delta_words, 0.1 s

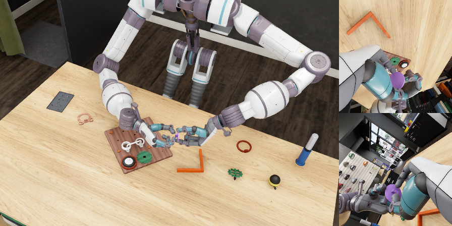R 90 1162 966, 100 -1 3, 3 3 -100, 9, tips 24 38 134, 26 79 136, 8 54 93. L 109 1158 965, -100 1 0, -1 -100 -1, 31, tips 21 -22 154, 21 -94 155, 9 -54 85. Base. Camera 2149, 4 72 69, 100 -5 0

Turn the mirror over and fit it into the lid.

R right 6 away 1 close 1t500501500m500500500 L right 0 close 15t500496499i501504499m500500500 B500500500
